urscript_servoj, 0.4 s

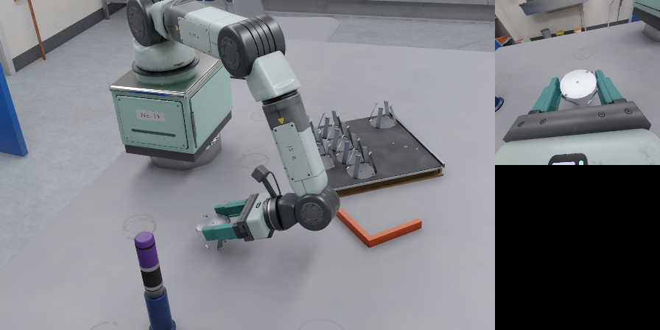R joints 33 80 0 73 -35 94 -16, 247 -343 65, -95 -6 -31, -6 100 0, 64. Camera 714 -1230 812, -34 78 -52, 93 36 -7
servoj([0.5798, 1.4005, 0.0007, 1.2678, -0.6111, 1.6457, -0.2783])
rq_move(80)

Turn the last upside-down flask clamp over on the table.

servoj([0.5775, 1.3440, -0.0023, 1.3180, -0.6085, 1.6504, -0.2840])
rq_move(88)
